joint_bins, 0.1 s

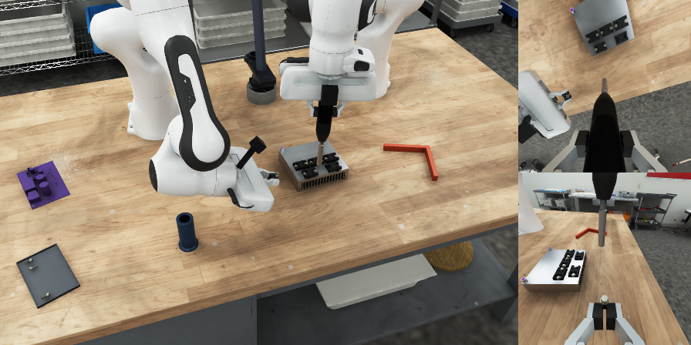R joints 3 23 3 132 86 71 23, 531 -147 138, 0 95 -31, 100 2 5, 3. L joints 19 10 22 112 -6 56 24, 525 -24 302, 6 -2 -100, 34 94 0, 34. Camera 1307 -427 917, -70 22 -68, 30 95 0

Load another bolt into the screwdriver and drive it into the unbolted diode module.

130 136 134 123 138 131 125 16 128 128 128 128 128 128 128 0
